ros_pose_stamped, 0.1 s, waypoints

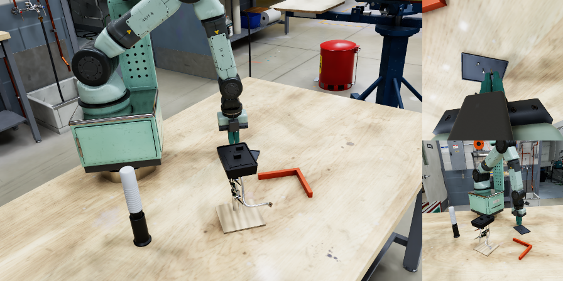R 8 367 49, -4 0 -100, 1 -100 0, 6. Camera 1174 269 727, -87 2 -49, 7 99 -9
pose: {position: {x: 0.0080, y: 0.3670, z: 0.0492}, orientation: {x: -1.000, y: -0.005, z: 0.022, w: 0.002}}
gripper: {position: 0.0062}

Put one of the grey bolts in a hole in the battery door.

pose: {position: {x: 0.0573, y: 0.3783, z: 0.1136}, orientation: {x: -0.986, y: 0.077, z: 0.146, w: 0.013}}
gripper: {position: 0.0037}
